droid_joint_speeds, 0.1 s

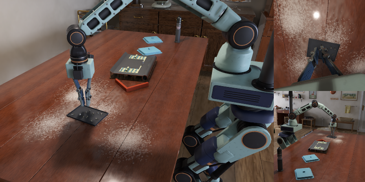R joints -15 54 18 74 -19 55 109, 582 255 57, 1 -2 -100, -95 -31 -1, 10. Torso joints 316. Base. Camera 107 933 554, 30 -82 -49, -94 -34 0

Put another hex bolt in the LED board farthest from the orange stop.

[-0.04, 0.04, -0.01, -0.02, 0.00, -0.02, 0.03, 0.93, 0.000, 0.000, 0.000, 0.00]
